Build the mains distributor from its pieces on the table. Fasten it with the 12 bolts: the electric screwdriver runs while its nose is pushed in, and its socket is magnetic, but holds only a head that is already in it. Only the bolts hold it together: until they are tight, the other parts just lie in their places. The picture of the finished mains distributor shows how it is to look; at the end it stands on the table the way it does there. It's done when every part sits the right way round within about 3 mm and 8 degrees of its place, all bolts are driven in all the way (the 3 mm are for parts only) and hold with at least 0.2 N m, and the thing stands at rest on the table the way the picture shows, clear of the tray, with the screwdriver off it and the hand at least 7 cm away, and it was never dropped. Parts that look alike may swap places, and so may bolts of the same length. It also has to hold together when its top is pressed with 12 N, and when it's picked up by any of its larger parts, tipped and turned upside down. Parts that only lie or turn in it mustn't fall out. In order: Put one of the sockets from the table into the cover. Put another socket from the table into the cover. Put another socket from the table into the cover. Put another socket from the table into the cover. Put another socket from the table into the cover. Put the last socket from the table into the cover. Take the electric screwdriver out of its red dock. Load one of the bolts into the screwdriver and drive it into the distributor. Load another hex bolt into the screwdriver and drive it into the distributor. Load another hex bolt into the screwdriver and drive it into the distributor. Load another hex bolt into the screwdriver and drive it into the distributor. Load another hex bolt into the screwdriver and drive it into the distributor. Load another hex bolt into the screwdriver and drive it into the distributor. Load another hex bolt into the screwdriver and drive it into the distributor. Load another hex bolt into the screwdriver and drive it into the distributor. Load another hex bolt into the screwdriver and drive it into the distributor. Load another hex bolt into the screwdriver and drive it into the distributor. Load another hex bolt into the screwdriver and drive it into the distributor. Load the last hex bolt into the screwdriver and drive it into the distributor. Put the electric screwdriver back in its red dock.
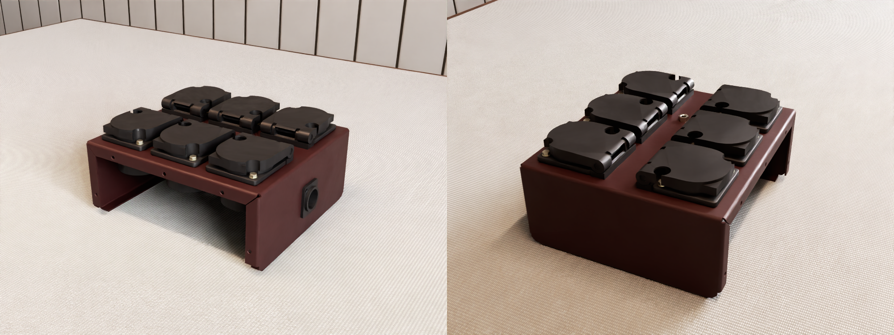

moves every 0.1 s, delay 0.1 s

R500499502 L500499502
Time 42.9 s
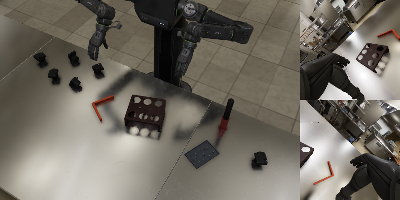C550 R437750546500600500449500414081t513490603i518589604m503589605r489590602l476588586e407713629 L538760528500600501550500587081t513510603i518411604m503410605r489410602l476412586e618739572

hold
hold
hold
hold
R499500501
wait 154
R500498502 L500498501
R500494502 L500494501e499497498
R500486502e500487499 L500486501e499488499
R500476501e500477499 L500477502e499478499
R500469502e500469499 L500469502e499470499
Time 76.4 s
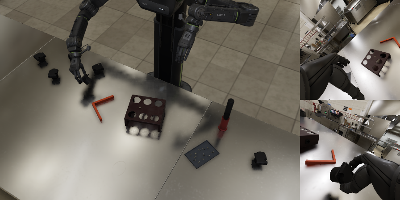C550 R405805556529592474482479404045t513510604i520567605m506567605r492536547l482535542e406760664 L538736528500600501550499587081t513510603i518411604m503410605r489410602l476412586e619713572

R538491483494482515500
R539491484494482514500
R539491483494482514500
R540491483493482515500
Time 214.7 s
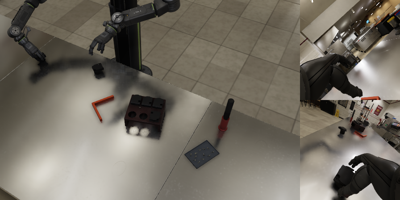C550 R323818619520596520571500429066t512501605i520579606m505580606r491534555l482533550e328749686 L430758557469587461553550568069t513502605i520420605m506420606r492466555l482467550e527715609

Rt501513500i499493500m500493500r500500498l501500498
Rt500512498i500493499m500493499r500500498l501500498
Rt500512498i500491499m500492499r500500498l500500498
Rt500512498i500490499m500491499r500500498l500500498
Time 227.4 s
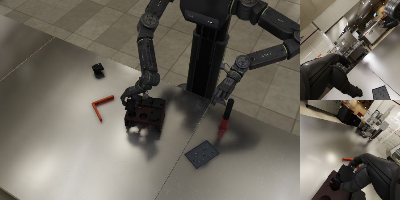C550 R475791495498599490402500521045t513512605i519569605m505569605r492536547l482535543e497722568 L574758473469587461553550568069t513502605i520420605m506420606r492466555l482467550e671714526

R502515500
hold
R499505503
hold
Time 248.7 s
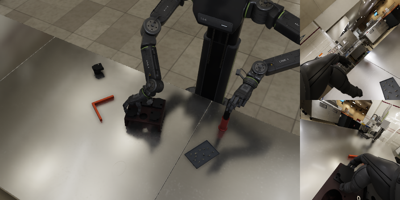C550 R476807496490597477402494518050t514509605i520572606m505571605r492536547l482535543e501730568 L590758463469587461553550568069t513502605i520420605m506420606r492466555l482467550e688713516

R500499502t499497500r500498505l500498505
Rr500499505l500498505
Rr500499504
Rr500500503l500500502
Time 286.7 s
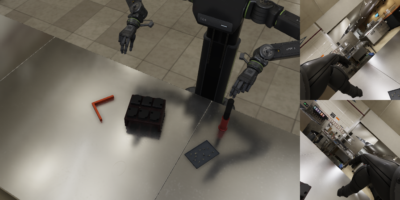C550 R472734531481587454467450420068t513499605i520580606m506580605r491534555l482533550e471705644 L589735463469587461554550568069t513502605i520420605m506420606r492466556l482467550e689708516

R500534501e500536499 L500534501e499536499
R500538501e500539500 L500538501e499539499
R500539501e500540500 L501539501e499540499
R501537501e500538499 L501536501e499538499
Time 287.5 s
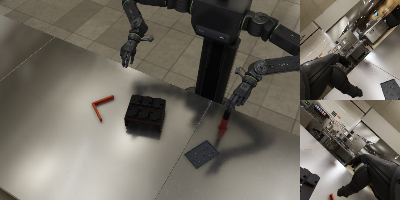C550 R473756531481587454467450420068t513499605i520580606m506580605r491534555l482533550e471728644 L589757463469587461554550568069t513502605i520420605m506420606r492466556l482467550e689731517

hold
R501500501
L501500501
hold
hold
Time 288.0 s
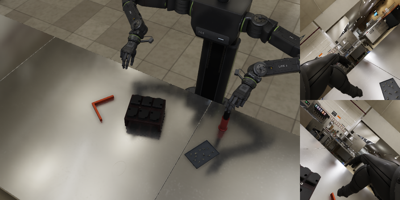C550 R472757531481587454467450420068t513499605i520580606m506580605r491534555l482533550e471729644 L589758463469587461554550568069t513502605i520420605m506420606r492466556l482467550e688733516

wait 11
R501497501
R503490501
R507484501499499497500
R518489499496498492500
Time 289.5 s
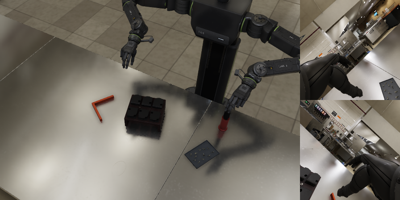C550 R473756531481587454466450420068t513499605i520580606m506580605r491534555l482533550e471729644 L589758463469587461554550568069t513502605i520420605m506420606r492466556l482467550e688733516

R530499497494497485500
R540511495493497481500
R545517493492496478500
R548521492492496477500
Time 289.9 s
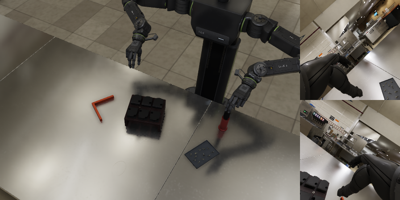C550 R483756530497586448461451422068t513499605i520580606m506580605r491534555l482533550e471729643 L589758463469587461554550568069t513502605i520420605m506420606r492466556l482467550e688733516

R549522492491495477500
R548522492491495477500
R548522492491496477500
R547521492492496477500e499520480
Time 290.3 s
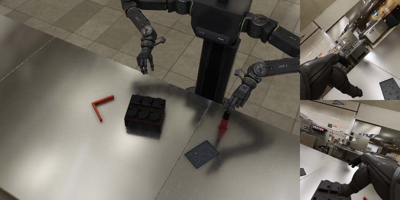C550 R500763526521577440452455425068t513499605i520580606m506580605r491534555l482533550e470734639 L589758463469587461554550568069t513502605i520420605m506420606r492466556l482467550e688733516

R547521491492496477500
R547522490491495477500
R548523490491495477500
R548524490491495477500
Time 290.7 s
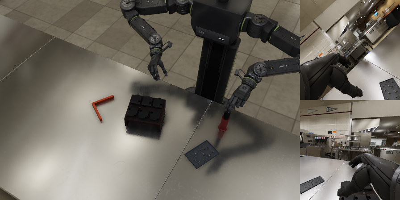C550 R516770522543563435445461426068t513499605i520580606m506580605r491534555l482533550e470742632 L589758463469587461554550568069t513502605i520420605m506420606r492466556l482467550e688732516

R548524491492496477500e513547477
R548524492491496477500
R548523492491496477500
R548523493491496477500
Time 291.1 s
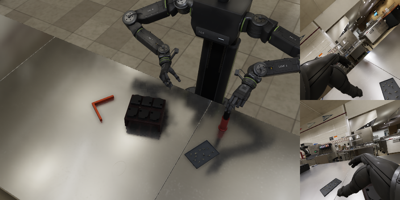C550 R533778519560543432439469427068t513499605i520580606m506580605r491534555l482533550e474757625 L589758463469587461554550568069t513502605i520420605m506420606r492466556l482467550e688733516

R548523493492496477500e543569496
R549524492492496477500e558576503
R549524491491496477500e574579510
R547523491491497478500e587574515
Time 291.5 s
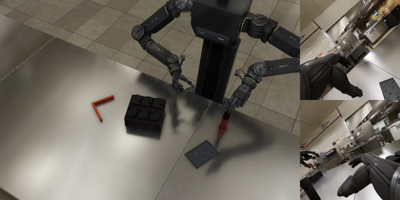C550 R550785516572518433436479426068t513499605i520580606m506580605r491534555l482533550e487779622 L589758463469587461554550568069t513502605i520420605m506420606r492466556l482467550e689733516

R542521493493497481500e595563518
R532516495495498485500
R521512497496499490500
R511506499498500494500
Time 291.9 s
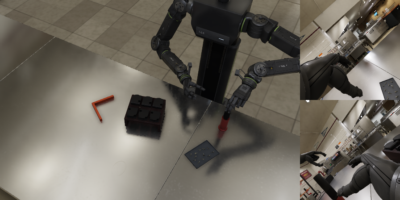C550 R563791513576497435436487425068t513499605i520580606m506580605r491534555l482533550e515801627 L589758463469587461554550568069t513502605i520420605m506420606r492466556l482467550e688733516

hold
hold
hold
hold
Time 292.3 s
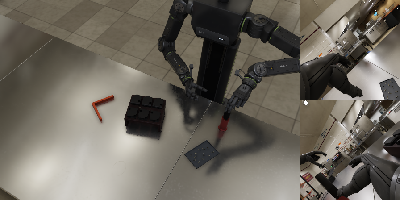C550 R565792513576494435435488425068t513499605i520580606m506580605r491534555l482533550e525805629 L589758463469587461554550568069t513502605i520420605m506420606r492466556l482467550e688733516

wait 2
B500502499
B499510494
R500500501 B497522486
B496535477
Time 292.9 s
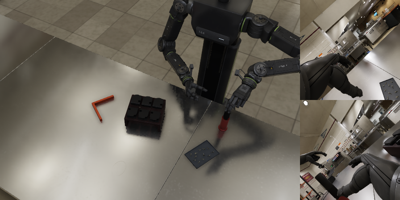C550 R565792512576494435435488425068t513499605i520580606m506580605r491534555l482533550e526805629 L589758463469587461554550568069t513502605i520420605m506420606r492466556l482467550e689733515

B495545471
B495554466
B494559463
B494561461
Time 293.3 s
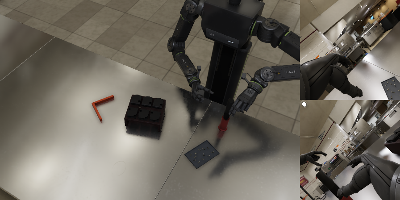C550 R574792508570494429429488431068t513499605i520580606m506580605r491534555l482533550e544805627 L594758457466587464559550563069t513502605i520420605m506420606r492466556l482467550e697733501

B494560461
B495557463
B495550468
B496541473
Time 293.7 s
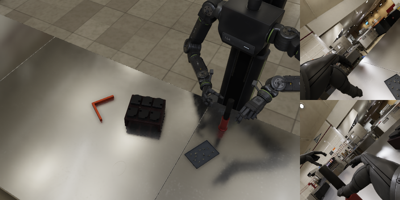C550 R585792500562494422422488439068t513499605i520580606m506580605r491534555l482533550e568805622 L599758447462587468566550557069t513502605i520420605m506420606r492466556l482467550e706733480

B496531480
B498519488
hold
hold
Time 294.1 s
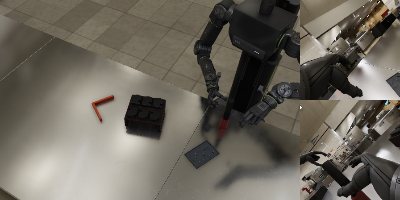C550 R590792496557494418418488444068t513499605i520580606m506580605r491534555l482533550e581805619 L601758442460587471569550552069t513502605i520420605m506420606r492466556l482467550e710733468

hold
hold
hold
hold
